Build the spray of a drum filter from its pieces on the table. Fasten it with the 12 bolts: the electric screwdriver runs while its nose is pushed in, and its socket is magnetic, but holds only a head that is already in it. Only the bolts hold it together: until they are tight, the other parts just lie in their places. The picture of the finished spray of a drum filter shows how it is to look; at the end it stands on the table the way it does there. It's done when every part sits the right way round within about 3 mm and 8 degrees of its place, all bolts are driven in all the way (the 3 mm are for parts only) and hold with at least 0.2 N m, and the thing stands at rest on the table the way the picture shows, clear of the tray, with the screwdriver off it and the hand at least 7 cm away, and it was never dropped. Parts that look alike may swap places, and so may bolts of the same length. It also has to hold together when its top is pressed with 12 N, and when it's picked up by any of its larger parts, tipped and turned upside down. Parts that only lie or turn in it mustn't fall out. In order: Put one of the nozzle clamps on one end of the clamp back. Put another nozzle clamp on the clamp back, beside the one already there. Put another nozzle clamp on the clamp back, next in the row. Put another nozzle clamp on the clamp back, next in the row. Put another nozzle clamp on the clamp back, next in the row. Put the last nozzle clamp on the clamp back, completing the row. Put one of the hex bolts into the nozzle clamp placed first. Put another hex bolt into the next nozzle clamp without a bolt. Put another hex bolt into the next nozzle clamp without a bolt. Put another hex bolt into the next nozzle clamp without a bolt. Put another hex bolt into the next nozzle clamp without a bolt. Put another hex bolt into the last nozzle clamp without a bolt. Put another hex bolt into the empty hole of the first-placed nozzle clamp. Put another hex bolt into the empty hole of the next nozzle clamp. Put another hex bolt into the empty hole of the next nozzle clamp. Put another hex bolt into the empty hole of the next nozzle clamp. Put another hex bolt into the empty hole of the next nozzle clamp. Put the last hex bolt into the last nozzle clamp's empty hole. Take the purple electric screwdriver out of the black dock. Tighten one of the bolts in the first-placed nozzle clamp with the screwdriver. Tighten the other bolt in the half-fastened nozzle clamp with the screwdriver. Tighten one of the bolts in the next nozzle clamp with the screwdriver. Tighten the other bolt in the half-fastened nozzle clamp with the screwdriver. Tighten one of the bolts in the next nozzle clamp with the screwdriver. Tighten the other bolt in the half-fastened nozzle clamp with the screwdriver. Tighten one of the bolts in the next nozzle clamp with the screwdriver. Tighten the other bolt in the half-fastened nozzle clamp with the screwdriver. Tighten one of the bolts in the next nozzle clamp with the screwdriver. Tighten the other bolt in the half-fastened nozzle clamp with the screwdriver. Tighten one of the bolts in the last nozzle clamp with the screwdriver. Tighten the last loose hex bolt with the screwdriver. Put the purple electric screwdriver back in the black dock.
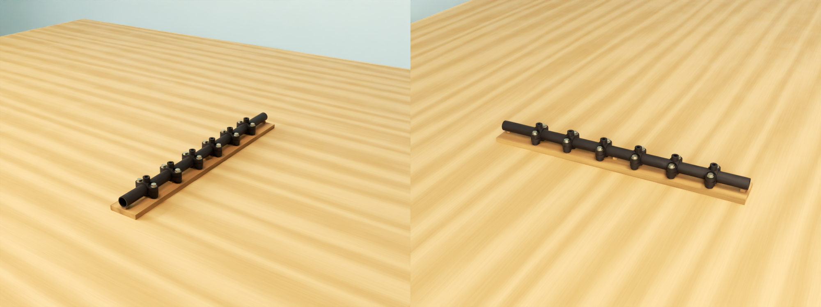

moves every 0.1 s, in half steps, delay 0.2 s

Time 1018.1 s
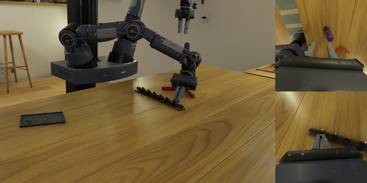C518 R549597518463565434413501549006e501528575 L568534640499600500559501420039e509461689

hold
R497500500
hold
hold
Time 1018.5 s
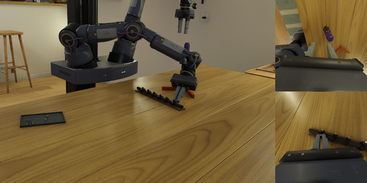C518 R549597518463565433413501549007e501529575 L568534640499600500559501420039e509461689

hold
hold
hold
hold
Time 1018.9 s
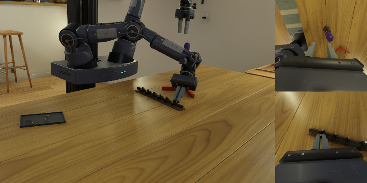C518 R549597518463565434413501549007e501529575 L568534640499600500559501420039e509461689

hold
hold
hold
hold
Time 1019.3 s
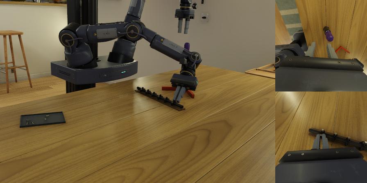C518 R549597518463565434413501549007e501529575 L568534640499600500559501420039e509461689

hold
hold
hold
hold
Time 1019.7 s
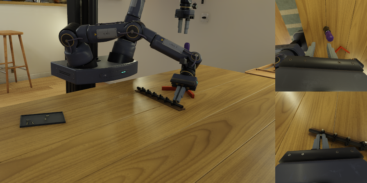C518 R549597518463565434413501549007e501529575 L568534640499600500559501420039e509461689

hold
hold
hold
hold
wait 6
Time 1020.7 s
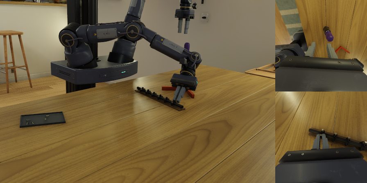C518 R549597518463565434413501549007e501529575 L568534640499600500559501420039e509461689

hold
hold
hold
hold
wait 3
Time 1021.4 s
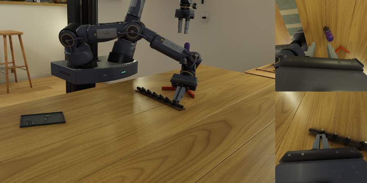C518 R549597518463565434413501549007e501529575 L568534640499600500559501420039e509461689

hold
hold
hold
hold
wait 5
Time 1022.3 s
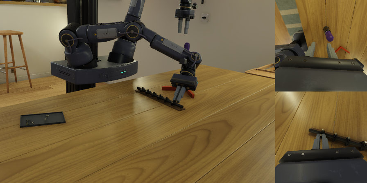C518 R549597518463565434413501549007e501529575 L568534640499600500559501420039e509461689

hold
hold
hold
hold
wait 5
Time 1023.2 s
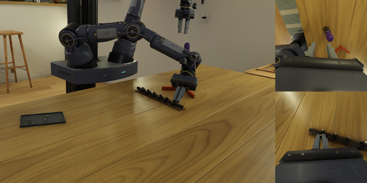C518 R549597518463565434413501549007e501529575 L568534640499600500559501420039e509461689

hold
hold
hold
hold
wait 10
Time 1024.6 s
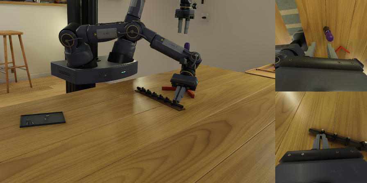C518 R549597518463565434413501549007e501529575 L568534640499600500559501420039e509461689

hold
hold
hold
hold
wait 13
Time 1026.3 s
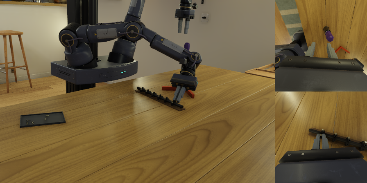C518 R549597518463565434413501549007e501529575 L568534640499600500559501420039e509461689

hold
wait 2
R497500500500500500514
R497500500500500500505
hold
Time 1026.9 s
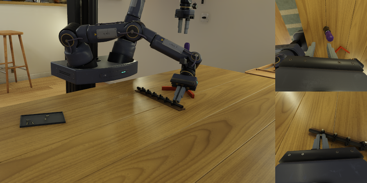C518 R549597518463565433413501549007e501529575 L568534640499600500559501420039e509461689

hold
R497496500
R498490501
R500484503
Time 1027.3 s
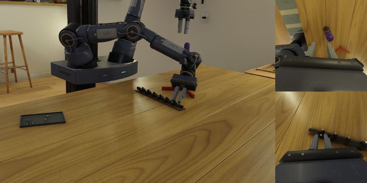C518 R549597518463565434413501549012e501529575 L568534640499600500559501420039e509461689

R499478506
R495474504
R482474496502500499500
R463476486503500498500
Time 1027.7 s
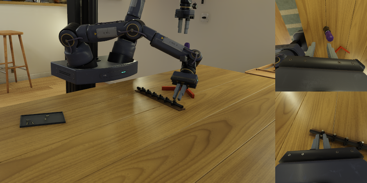C518 R549593519463565433413501549012e500525576 L568534640499600500559501420039e509461689

R439482474509504495500
R420492466515506490500
R411498461520508487500
R406500461523510484500
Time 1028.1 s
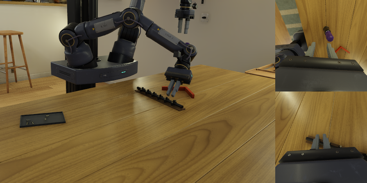C518 R537589514464570439414501551012e494509570 L568534640499600500559501420039e509461689

R408500463526512485500
R409496465525512483500
R409496465523510484500
R408496460523510484500
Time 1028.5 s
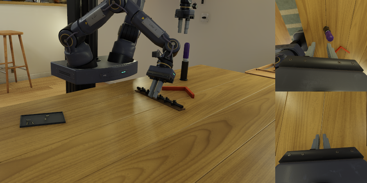C518 R518589505470584455419502558012e478493558 L568534640499600500559501420039e509461689

R408498460524510482500
R408498460524512482500
R411498461522512483500
R414498461521510481500
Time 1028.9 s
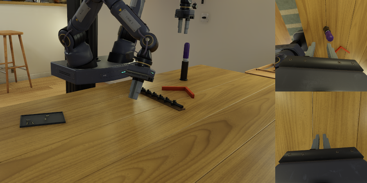C518 R498589496479594473424501565012e459485546 L568534640499600500559501420039e509461689

R414498461521510481500
R412500462521510481500
R414500461520510480500
R412498459520510480500
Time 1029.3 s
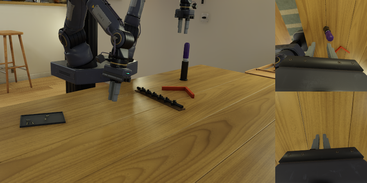C518 R479589488491599490429501571012e440483537 L568534640499600500559501420039e509461689

R410500459520510480500
R409500462518510478500
R412498465518510478500
R409496465518510478500
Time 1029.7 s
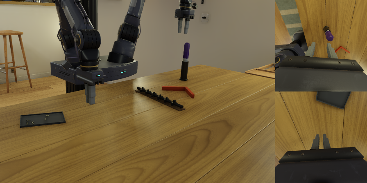C518 R459589479507600505435501576012e422486531 L568534640499600500559501420039e509461689

R414498468517510479500
R413500466517510479500
R412502465517510476500
R410506463516510478500
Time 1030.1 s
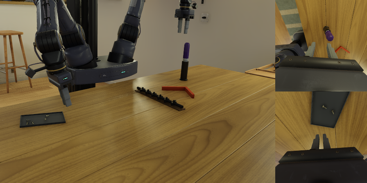C518 R440589471524596517441500581012e409494526 L568534640499600500559501420039e509461689

R412510462514510479500
R416512464511508481500
R428516470507506487500
R442518477505504494500
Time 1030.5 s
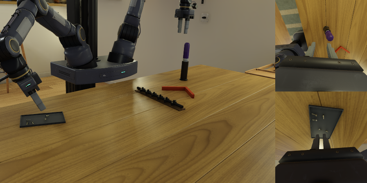C518 R420591462540588525447501585012e398510520 L568534640499600500559501420039e509461689

R462514487
R477510493
hold
hold
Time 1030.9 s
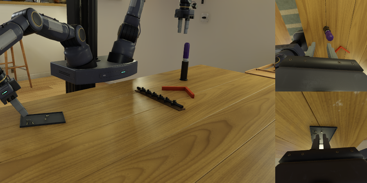C518 R411594458544586526448500586012e395522517 L568534640499600500559501420039e509461689

hold
hold
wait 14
R500500503500498500500
R502504506500496500500
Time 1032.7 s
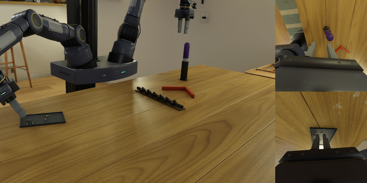C518 R411594458543586526449500586012e395522517 L568534640499600500559501420039e509461689

R506510508500494500500
R509512508500490500500
R509514508500490500500
R509512508
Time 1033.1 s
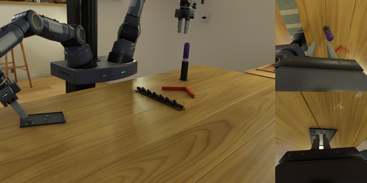C518 R412597459542586528444500583012e396523517 L568534640499600500559501420039e509461689

R506508508
R502504506
R500504503
hold
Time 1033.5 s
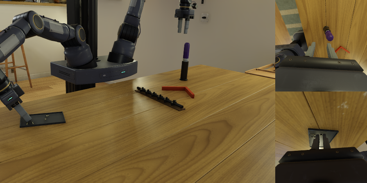C518 R413599460541586529443500582012e396523517 L568534640499600500559501420039e509461689

R501498502
hold
hold
R500498503
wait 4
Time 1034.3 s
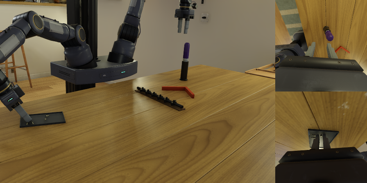C518 R413600460541586529443500582011e397523517 L568534640499600500559501420039e509461689

hold
R500500503
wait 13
R500500503500500500489
hold
hold
hold
hold
hold
hold
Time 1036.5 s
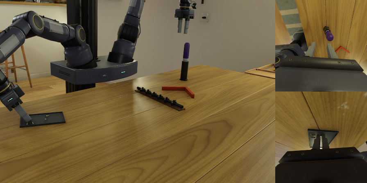C518 R413600460541586529443500582006e396523517 L568534640499600500559501420039e509461689

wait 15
R500496503
R501490504
R504480505
R511472507
R524464514497498502500
R545460526495496506500
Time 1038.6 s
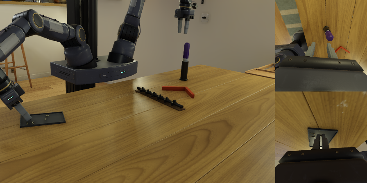C518 R414597461541586529443500582006e396520517 L568534640499600500559501420039e509461689

R565460538490496513500
R581470546486494518500
R583480547485492519500
R585486548483490521500
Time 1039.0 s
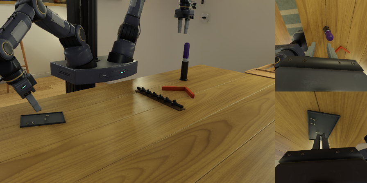C518 R425590467534591525440500580006e402501524 L568534640499600500560501420039e509461689

R584490546482490522500
R584492546482490522500
R583492547482490522500
R584494549480490523500
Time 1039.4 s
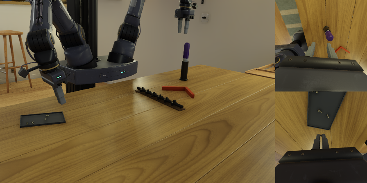C518 R444587477517597514435500576006e412487531 L568534640499600500559501420039e509461689

R584496549480490520500
R584496546480490520500
R584496546480492520500
R585496548479492519500
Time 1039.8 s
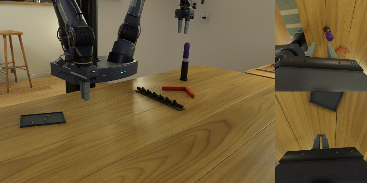C518 R463587487501600500429500571006e426480537 L568534640499600500559501420039e509461689

R584498549478490520500
R583498547478490520500
R584500549478490520500e596506542
R587500549478490517500
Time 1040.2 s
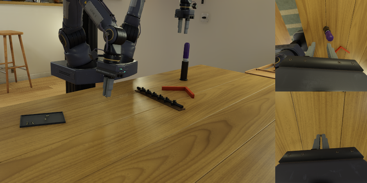C518 R482586497486598484424500565006e444479543 L568534640499600500559501420039e509461689

R584498549478492517500
R584500549476492518500
R581502546476490518500
R584502546477490516500
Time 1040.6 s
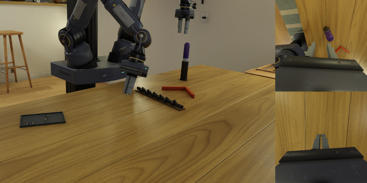C518 R501586508474590466420499560006e465483554 L568534640499600500559501420039e509461689

R588502548475490514500
R587502546474490515500
R586506545477490516500
R584508543478492514500
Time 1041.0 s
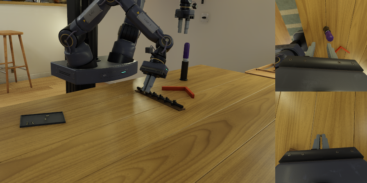C518 R520587518466579448416500554006e484494567 L568534640499600500559501420039e509461689

R579510542482492509500
R568514538487494505500
R549514527
R528514516498498501500
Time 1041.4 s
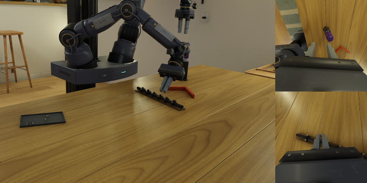C518 R539589528463566435413499549006e497510579 L568534640499600500559501420039e509461689

R513508507
hold
R498500501
hold
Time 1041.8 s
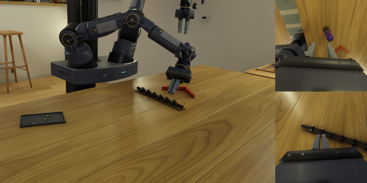C518 R545592531463565433412499548006e499516580 L568534640499600500559501420039e509461689

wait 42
R496500498
R495500494
R493500491
R491502492
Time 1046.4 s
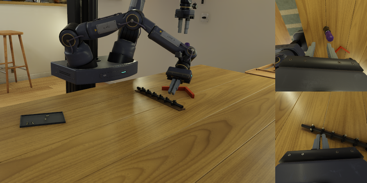C518 R545592531463565433412499548006e499516580 L568534640499600500559501420039e509461689

R491502492
R493502491
R493502491
R491502492
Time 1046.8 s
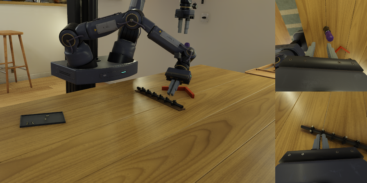C518 R544593529463565433412499548006e498515579 L568534640499600500559501420039e509461689

R492504493
R495504494
R496506498
R497506500
